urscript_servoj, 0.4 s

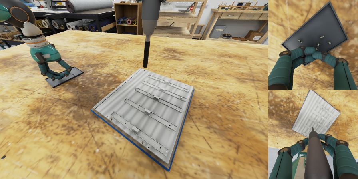R joints 110 29 -74 91 -77 93 -19, 395 50 289, 0 -4 -100, 26 -97 4, 21, tips 0 -18 143, 12 20 145, -12 19 146. L joints 49 76 -61 88 -97 67 -39, 431 446 14, 0 0 -100, 47 -88 0, 0, tips 0 6 129, 12 -3 130, -12 -4 130. Torso joints 480. Base. Head 15 45. Camera 187 21 277, 68 18 -71, 26 -97 0
servoj([1.9145, 0.4977, -1.2943, 1.5898, -1.3419, 1.6255, -0.3283]) # right
rq_move(213) # right
set_thumb([0.000, -0.018, 0.143]) # right
set_index([0.012, 0.020, 0.145]) # right
set_middle([-0.012, 0.019, 0.146]) # right
servoj([0.8488, 1.3293, -1.0586, 1.5370, -1.7013, 1.1722, -0.6809]) # left
rq_move(255) # left
set_thumb([0.000, 0.006, 0.129]) # left
set_index([0.012, -0.003, 0.130]) # left
set_middle([-0.012, -0.004, 0.130]) # left
set_torso([0.480])
set_base([0.000, 0.000, 0.0000])
set_head([0.2632, 0.7862])

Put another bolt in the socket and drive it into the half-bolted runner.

servoj([1.9155, 0.4975, -1.2936, 1.5889, -1.3408, 1.6270, -0.3284]) # right
rq_move(244) # right
set_thumb([0.000, 0.004, 0.133]) # right
set_index([0.012, -0.002, 0.137]) # right
set_middle([-0.012, 0.003, 0.140]) # right
servoj([0.8540, 1.3368, -1.0545, 1.5440, -1.6947, 1.1814, -0.6806]) # left
set_thumb([0.000, 0.004, 0.127]) # left
set_index([0.012, -0.002, 0.130]) # left
set_middle([-0.012, -0.002, 0.130]) # left
set_head([0.2607, 0.7854])
